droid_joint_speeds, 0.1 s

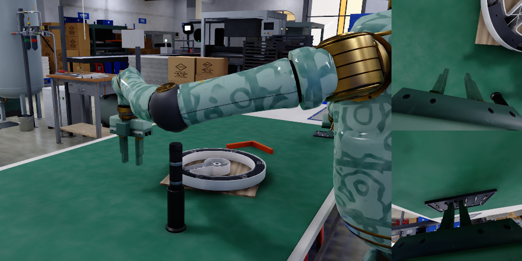R joints 65 73 -82 78 50 -66 -64, 509 -665 20, 32 -63 -71, 89 45 0, 12. L joints 79 39 -62 65 108 -117 -9, 612 340 97, -1 1 -100, -93 -36 1, 38. Torso joints 259. Base. Camera -174 830 417, 71 -66 -25, -68 -73 1

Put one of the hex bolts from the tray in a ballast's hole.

[-0.01, -0.04, 0.00, -0.07, -0.01, 0.03, -0.02, 0.89, 0.00, -0.01, 0.00, -0.01, 0.00, 0.00, 0.00, 0.66, 0.000, 0.000, 0.000, 0.00]
